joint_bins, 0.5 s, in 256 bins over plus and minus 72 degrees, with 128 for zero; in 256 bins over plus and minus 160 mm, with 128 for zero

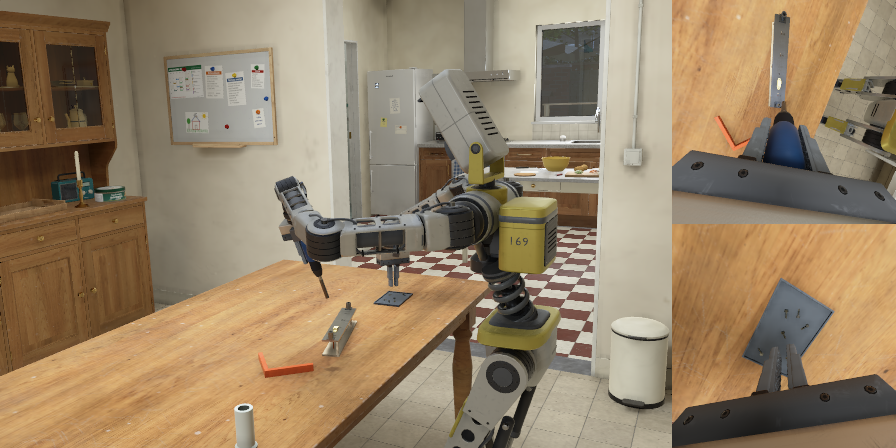R joints 89 51 -121 66 -77 61 -124, 504 -407 821, 0 0 -100, 69 73 0, 10. L joints 86 40 -70 84 -77 100 -32, 477 161 1050, -14 -29 -95, -97 -15 19, 37. Torso joints 424. Base. Camera -454 1612 1481, 50 -85 -19, -87 -50 -4

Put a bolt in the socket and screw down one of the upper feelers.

126 127 128 126 128 127 125 23 128 128 128 128 128 128 128 61 128 128 128 128
